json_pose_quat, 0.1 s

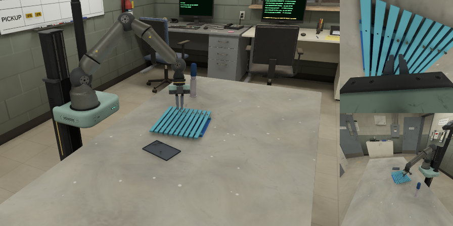R 532 183 64, 15 -26 -95, 87 49 0, 11. Base. Camera 1154 -1168 725, -41 81 -42, 90 44 -2
{"arm": {"position": [0.532, 0.183, 0.064], "rotation": [0.133, 0.498, 0.853, -0.077], "gripper": 0.011}, "base": [0.000, 0.000, 0.000]}

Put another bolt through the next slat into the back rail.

{"arm": {"position": [0.535, 0.168, 0.066], "rotation": [0.110, 0.435, 0.892, -0.056]}}
